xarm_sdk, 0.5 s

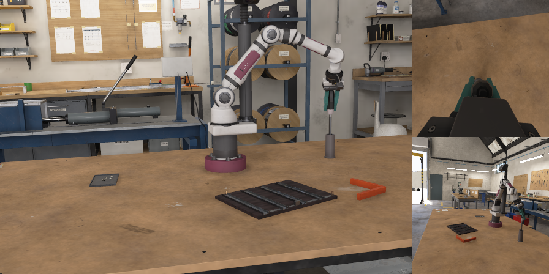R -47 478 219, -41 11 -90, 26 97 0, 27. Camera 1698 -378 447, -97 17 -18, 18 98 -3
arm.set_servo_cartesian([-46.9, 478.1, 218.6, 180.0, -25.4, 164.8])
arm.set_gripper_position(288)

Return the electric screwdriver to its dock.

arm.set_servo_cartesian([-46.1, 478.6, 155.4, 179.8, -25.4, 164.9])
arm.set_gripper_position(2)
